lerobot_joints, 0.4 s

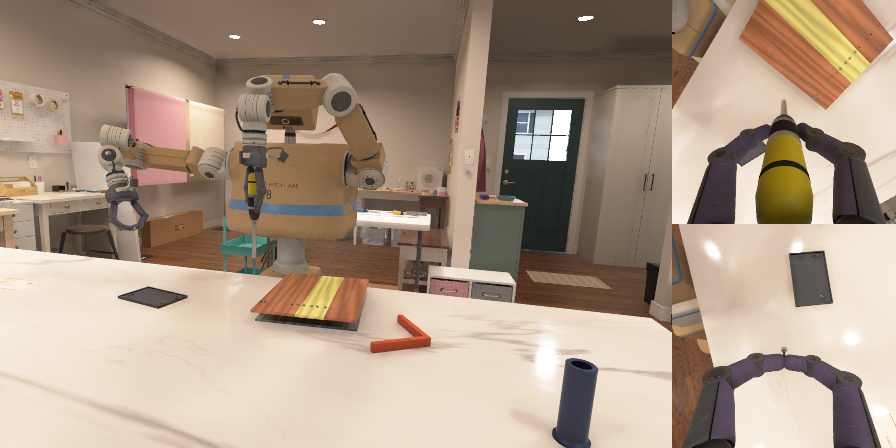R joints 134 87 -113 119 -81 26 147, 317 -388 146, 16 43 -89, 94 -33 1, 0, tips 0 -7 129, 0 7 130. L joints 141 -10 -120 73 -67 56 36, 398 42 257, 0 0 -100, 71 71 0, 25, tips 0 21 146, 0 -21 146. Torso joints 397. Base. Camera 1324 480 378, -96 -23 -16, -24 97 4
{"right_j1.pos": 133.6, "right_j2.pos": 86.6, "right_j3.pos": -113.2, "right_j4.pos": 118.6, "right_j5.pos": -81.1, "right_j6.pos": 26.0, "right_j7.pos": 147.0, "right_grip.pos": 0, "right_thumb_x.pos": 0.0, "right_thumb_y.pos": -6.6, "right_thumb_z.pos": 129.5, "right_index_x.pos": 0.0, "right_index_y.pos": 6.6, "right_index_z.pos": 129.9, "left_j1.pos": 141.4, "left_j2.pos": -10.0, "left_j3.pos": -120.1, "left_j4.pos": 72.8, "left_j5.pos": -67.4, "left_j6.pos": 56.3, "left_j7.pos": 36.2, "left_grip.pos": 20, "left_thumb_x.pos": 0.0, "left_thumb_y.pos": 21.1, "left_thumb_z.pos": 145.5, "left_index_x.pos": 0.0, "left_index_y.pos": -20.7, "left_index_z.pos": 145.9, "t1.pos": 397.2, "forward.pos": 0.0, "left.pos": 0.0, "turn_left.pos": 0.0}

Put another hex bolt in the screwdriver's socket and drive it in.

{"right_j1.pos": 132.9, "right_j2.pos": 96.0, "right_j3.pos": -112.6, "right_j4.pos": 121.3, "right_j5.pos": -76.6, "right_j6.pos": 28.7, "right_j7.pos": 145.8, "right_grip.pos": 0, "right_thumb_x.pos": 0.0, "right_thumb_y.pos": -4.1, "right_thumb_z.pos": 128.0, "right_index_x.pos": 0.0, "right_index_y.pos": 2.4, "right_index_z.pos": 127.6, "left_j1.pos": 141.5, "left_j2.pos": -10.1, "left_j3.pos": -120.2, "left_j4.pos": 72.6, "left_j5.pos": -67.5, "left_j6.pos": 56.4, "left_j7.pos": 36.1, "left_grip.pos": 8, "left_thumb_x.pos": 0.0, "left_thumb_y.pos": -2.4, "left_thumb_z.pos": 135.2, "left_index_x.pos": 0.0, "left_index_y.pos": 12.1, "left_index_z.pos": 129.9, "t1.pos": 397.2, "forward.pos": 0.0, "left.pos": 0.0, "turn_left.pos": 0.0}
